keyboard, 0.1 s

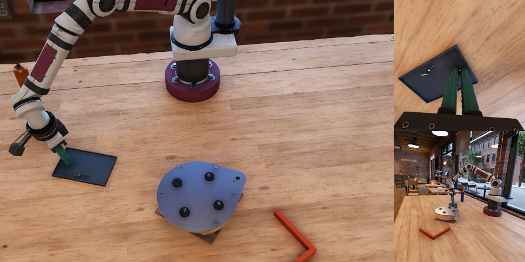R -346 938 683, 11 99 10, -67 0 74, 6. Camera 954, 0 77 64, 100 0 0

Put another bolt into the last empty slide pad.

> d2
